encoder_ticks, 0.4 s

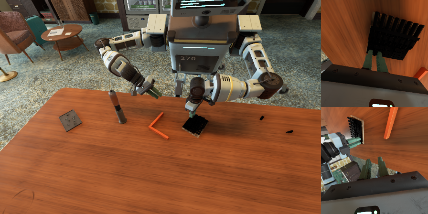R joints 95 77 -72 129 -67 55 40, 385 -201 118, 0 71 -71, 0 -71 -71, 20. L joints 108 15 -89 104 -103 90 151, 430 4 35, 0 -1 -100, 88 -47 0, 14. Torso joints 348. Base. Camera 994 -50 717, -65 -15 -74, -17 98 -5
3126,2923,1232,3518,1287,2668,2508,20,3279,2223,1035,3236,878,3076,3761,14,348,0,0,2048

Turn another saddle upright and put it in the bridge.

3128,2924,1233,3519,1288,2670,2509,20,3292,2225,1039,3243,892,3081,3768,27,347,0,0,2048
